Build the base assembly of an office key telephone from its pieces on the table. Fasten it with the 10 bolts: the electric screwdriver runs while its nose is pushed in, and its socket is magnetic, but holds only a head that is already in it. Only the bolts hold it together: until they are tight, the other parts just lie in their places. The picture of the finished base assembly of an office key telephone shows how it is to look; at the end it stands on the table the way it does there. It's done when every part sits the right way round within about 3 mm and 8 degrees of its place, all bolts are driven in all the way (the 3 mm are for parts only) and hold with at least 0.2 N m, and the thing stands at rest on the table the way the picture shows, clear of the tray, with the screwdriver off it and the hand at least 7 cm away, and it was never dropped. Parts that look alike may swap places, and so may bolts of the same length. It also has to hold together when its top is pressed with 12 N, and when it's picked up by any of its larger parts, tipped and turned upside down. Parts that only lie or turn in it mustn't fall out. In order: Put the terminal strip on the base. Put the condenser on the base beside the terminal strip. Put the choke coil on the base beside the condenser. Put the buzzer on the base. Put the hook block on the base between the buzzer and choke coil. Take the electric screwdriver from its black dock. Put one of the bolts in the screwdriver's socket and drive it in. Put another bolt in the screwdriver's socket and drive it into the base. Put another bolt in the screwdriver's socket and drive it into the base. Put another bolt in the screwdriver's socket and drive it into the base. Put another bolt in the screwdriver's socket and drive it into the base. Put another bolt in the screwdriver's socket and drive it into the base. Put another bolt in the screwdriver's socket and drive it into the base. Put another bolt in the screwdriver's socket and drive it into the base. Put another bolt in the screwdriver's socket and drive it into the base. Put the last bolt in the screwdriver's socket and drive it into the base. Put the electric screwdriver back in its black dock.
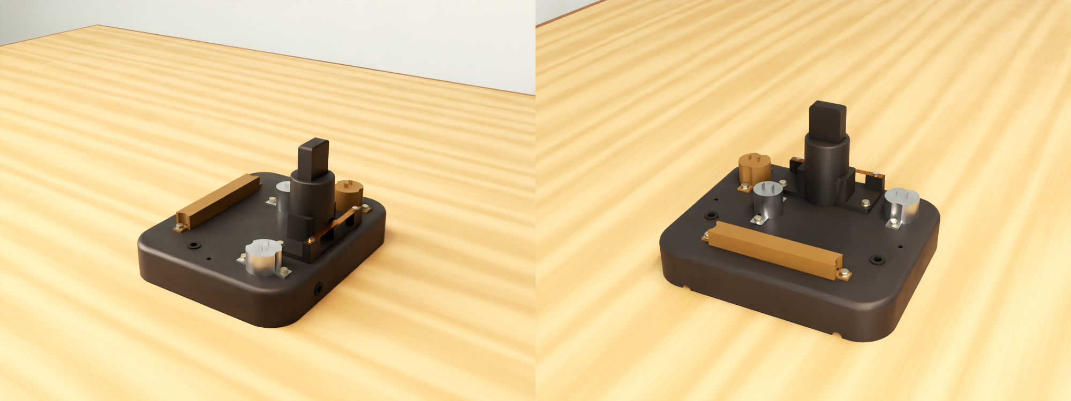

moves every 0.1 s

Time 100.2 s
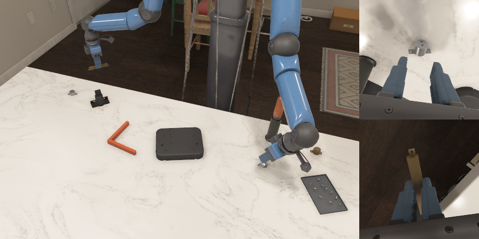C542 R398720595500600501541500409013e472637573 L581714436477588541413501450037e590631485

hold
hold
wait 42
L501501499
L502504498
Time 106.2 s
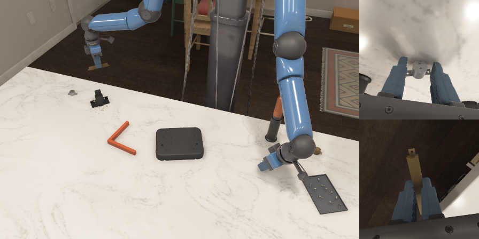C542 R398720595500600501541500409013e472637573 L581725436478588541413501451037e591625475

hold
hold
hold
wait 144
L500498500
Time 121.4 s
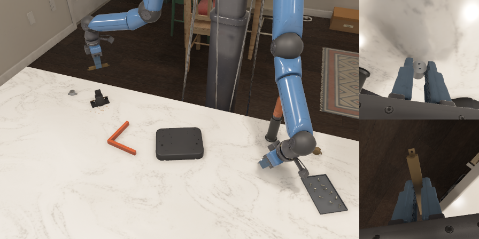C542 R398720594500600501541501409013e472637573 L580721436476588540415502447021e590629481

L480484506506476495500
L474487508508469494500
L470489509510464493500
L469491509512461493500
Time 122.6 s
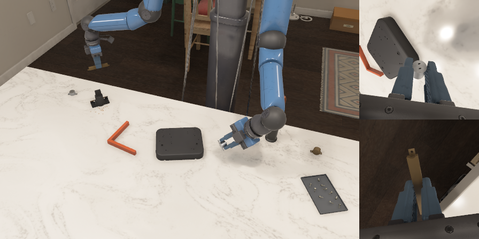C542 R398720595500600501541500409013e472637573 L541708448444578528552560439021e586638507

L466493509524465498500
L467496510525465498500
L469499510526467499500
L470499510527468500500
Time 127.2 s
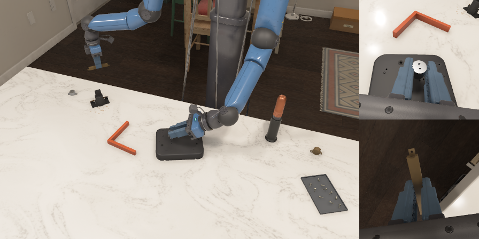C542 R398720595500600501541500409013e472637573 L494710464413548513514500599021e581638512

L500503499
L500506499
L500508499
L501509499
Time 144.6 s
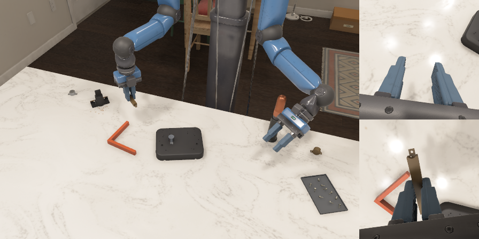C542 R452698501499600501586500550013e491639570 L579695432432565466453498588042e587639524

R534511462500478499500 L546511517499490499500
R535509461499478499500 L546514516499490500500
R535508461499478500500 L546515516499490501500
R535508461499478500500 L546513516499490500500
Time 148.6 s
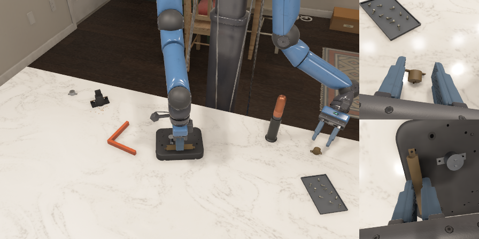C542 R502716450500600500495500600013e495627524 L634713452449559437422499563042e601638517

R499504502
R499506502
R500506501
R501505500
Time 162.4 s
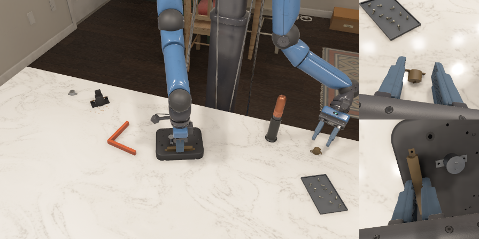C542 R503719451499600500495500600013e495627523 L634713452449559437422499563042e601638517

R500502500501500500514
R499502500501500500510
hold
hold
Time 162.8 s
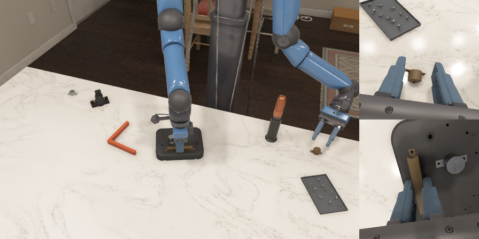C542 R502719451499600501495499600023e495626522 L634713452449559437422499563042e601638517

hold
hold
R500498501
R500495501
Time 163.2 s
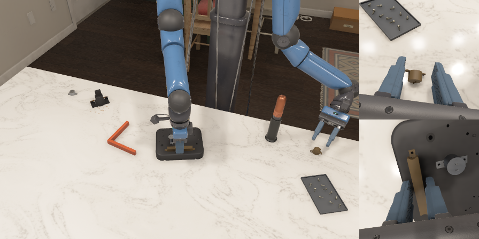C542 R502719451499600501495499600023e495626522 L634713452449559437422499563042e601638517

R497491502499502500500
R489486503499507500500
R479484507500512500500
R467483508500519500500
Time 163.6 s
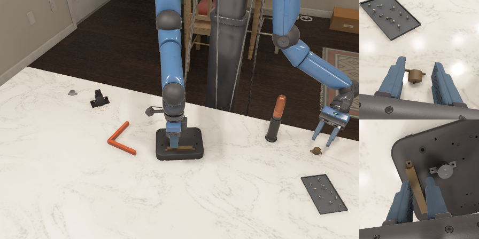C542 R496713453500600500509500600023e493630528 L634713452449559437422499563042e601638517

R457484511500524500500
R454483513500526500500
R455483515501527500500
R456484516501527500500
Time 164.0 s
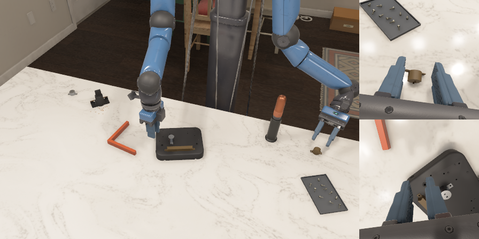C542 R478706458500600500542500591023e487633536 L634713452449559437422499563042e601638517

R456487518500527500500
R457492521500527501500
R457495524501528501500
R457498528501528500500
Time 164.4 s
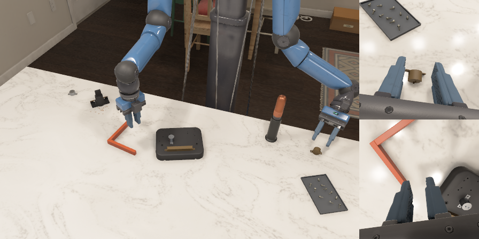C542 R457702469500600500579500561023e482635543 L634713452449559437422499563042e601638517

R458500530500527500500
R458501530500527501500
R459502530500527501500
R460501530500527501500
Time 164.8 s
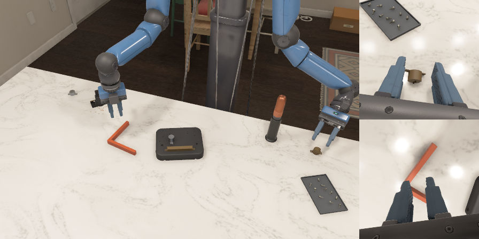C542 R439702482500600500597500524023e480637550 L634713452449559437422499563042e601638517

R460501530501527501500
R458500529501527500500
R457499528500527500500
R458498529500527501500
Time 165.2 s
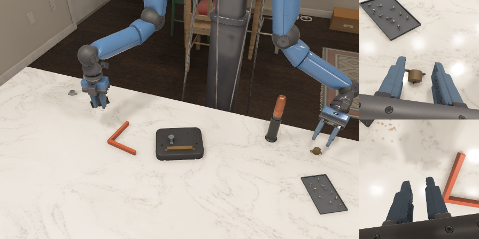C542 R423702494501600500599499488023e476637553 L634713452449559437422499563042e601638517

R459498530500527501500
R458498530500527500500
R458499531501527500500
R460501533501527501500
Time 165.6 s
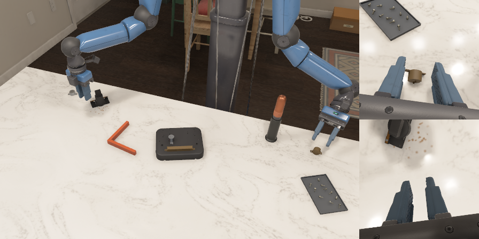C542 R402702509500600500583500444023e469635553 L634713452449559437422499563042e601638517

R463503535500527501500
R468506537500527500500
R470509539501527500519
R472511540501527501500
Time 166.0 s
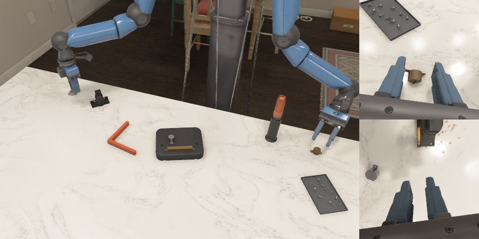C542 R390705524501600500558499418023e462634556 L634713452449559437422499563042e601638517

R472510541500527501500
R475510542500526500500
R477511539500524500500
R483514530501519501500
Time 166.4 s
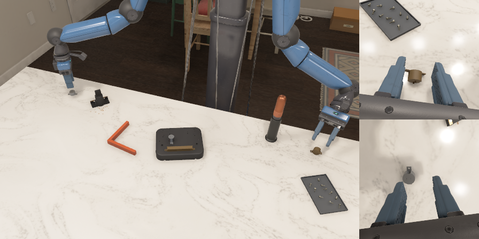C542 R378710544500600499518499402042e454631560 L634713452449559437422499563042e601638517

R488515519501513501500
R494512509
R498508502500502500500
R500504500
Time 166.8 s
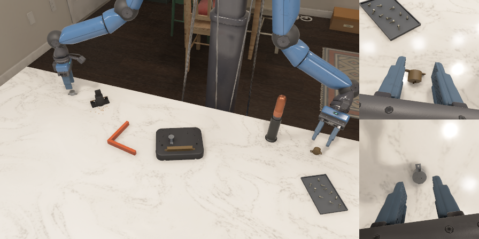C542 R375715547500600500509500400042e449629561 L634713452449559437422499563042e601638517

hold
hold
hold
hold
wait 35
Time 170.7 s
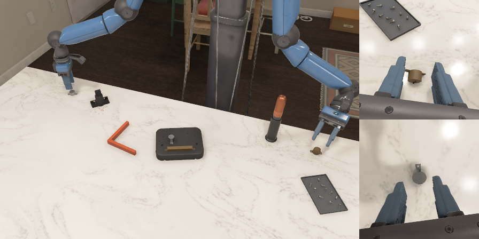C542 R376715547500600500509500400042e449629561 L634713452449559437422499563042e601638517

L500501501
L501503502500498500500
L503507504500497500500
L503511505500496500500
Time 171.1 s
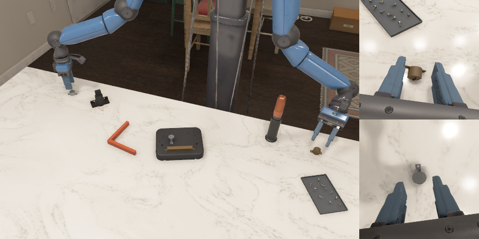C542 R376715547500600500509500400042e449629561 L635715453451559436420499560042e601638517

L504514504500496499500
L502516502
L501514500
L499511498500500500500
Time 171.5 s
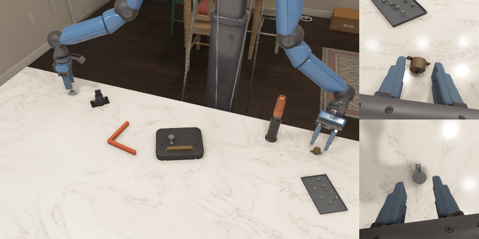C542 R376715547500600500509500400042e449629561 L635721454453559434419500558042e605637516

L497509497
L498506497
L499503498
hold
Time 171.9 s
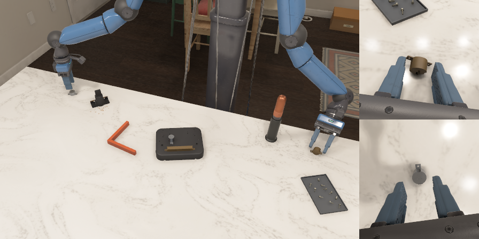C542 R376715547500600500509500400042e449629561 L634724453453559434419500558042e607637515

hold
L500500500500500500460
L500500500500500500460
L500500500500500500460
hold
L500500500500500500472
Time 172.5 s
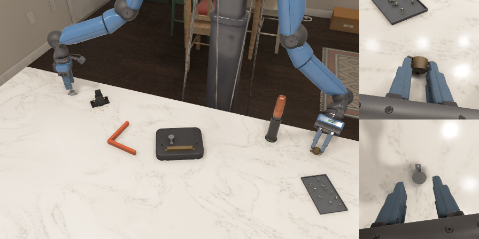C542 R376715547500600500509500400042e449629561 L634724453453559434419500558025e607636515

hold
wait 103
L500499500
L500497500
L500494500
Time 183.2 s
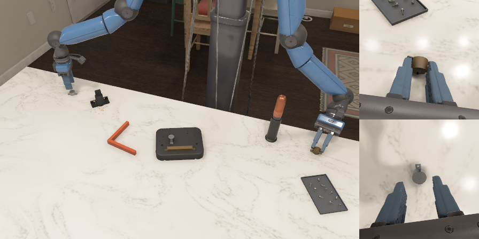C542 R376715547500600500509500400042e449629561 L634724453453559435419500558024e607637515

L497489498499501499500
L494484495498503497500
L486481490496508493500
L478479483494512488500
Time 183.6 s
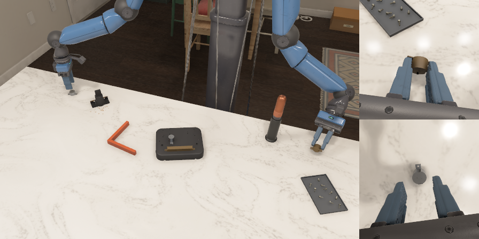C542 R376715547500600500509500400042e450629561 L631717450453560436422506563024e599638517

L471480479492516485500
L466482478490519483500
L464482476489520482500
L462482474489521482500
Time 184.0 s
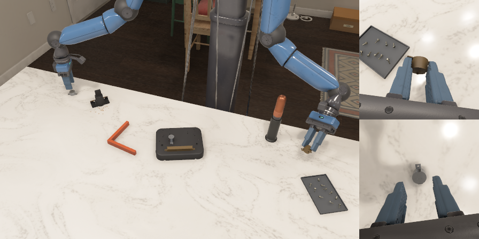C542 R376715547500600500509500400042e450629561 L619710442452564440443529577024e589639522

L463482474489522482500
L463482474489522483500
L462485479489522484500
L459490486488522484500
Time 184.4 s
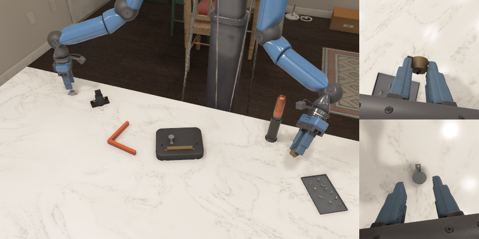C542 R376715547500600500509500400042e450629561 L600702430450568446486555583024e586639525

L456495494488522484500
L454498502489523485500
L452500506489524485500
L452500506489524486500
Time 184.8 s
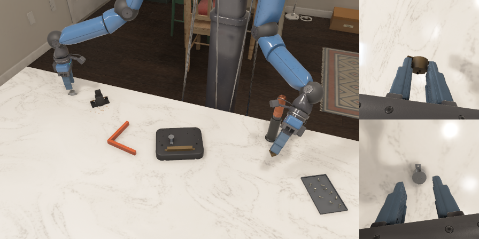C542 R376715547500600500509500400042e450629561 L580700430449571452528566569024e585638531

L451501506489524486500
L451502505489524487500
L450501505488524488500
L451499505488525488500
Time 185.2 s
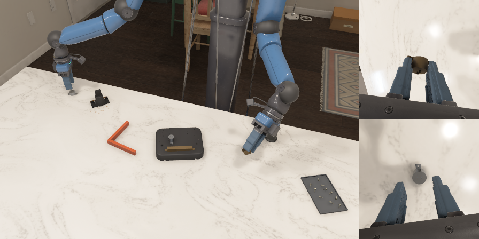C542 R376715547500600500509500400042e449629561 L558701433448574458562567541024e588638535

L451499506488525488500
L451500505488525488500
L451502506489525489500
L452503507489525490500
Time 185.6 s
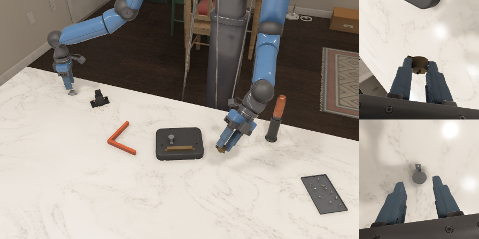C542 R376715547500600500509500400042e450629561 L537701436447577464582557502024e590638531

L453502508488526490500
L453501510488526490500
L455502515488526491500
L458505522488526492500
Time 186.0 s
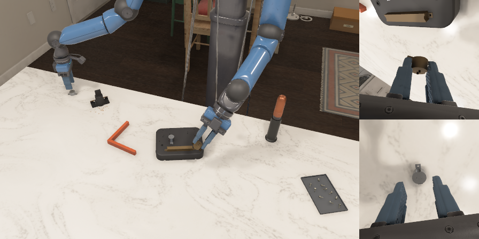C542 R376715547500600500509500400042e450629561 L516702441446579471582541460024e589639525

L462507529488526493500
L466508534488526493500
L467507537488526493500
L467508538488526493500
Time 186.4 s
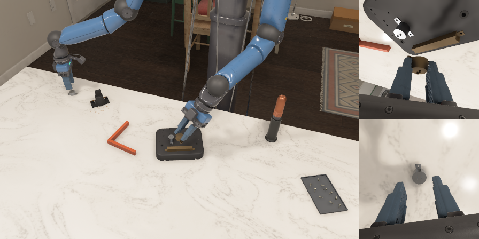C542 R376715547500600500509500400042e449629561 L501705455445580477562522425024e588639523

L469509537488526494500
L471509534489524495500
L477511527491519497500
L483514519494514498500
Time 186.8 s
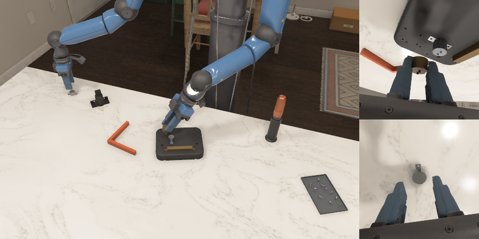C542 R375715547500600500509500400042e450629561 L488709470444581483533503406024e586639521

L490513511497509499500
L497510504
L500506501500501500500
hold
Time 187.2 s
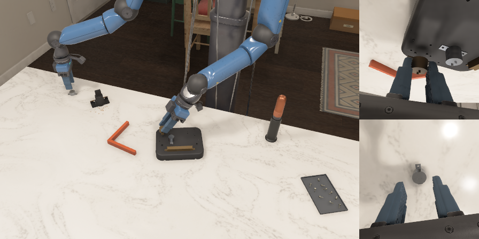C542 R376715547500600500509500400042e449629561 L486714472443581486525500403024e584639520

L500500500
hold
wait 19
L500501500
L500503500
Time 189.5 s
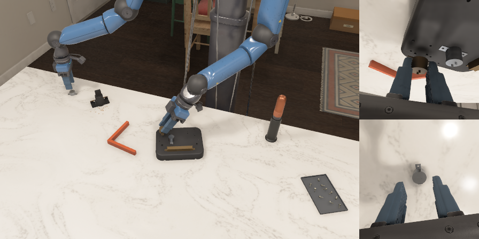C542 R376715547500600500509500400042e449629561 L486714472443581486525500403024e583639520

L500504500
L500506500
L499506500
L500505500
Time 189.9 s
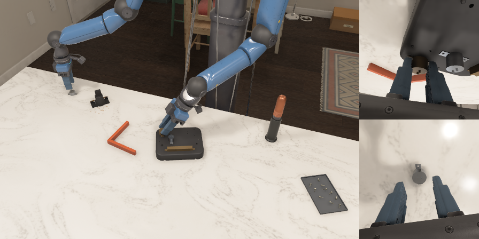C542 R376715547500600500509500400042e449629561 L485717472443581485525500403024e582639519

L500503500
hold
L501504501
hold
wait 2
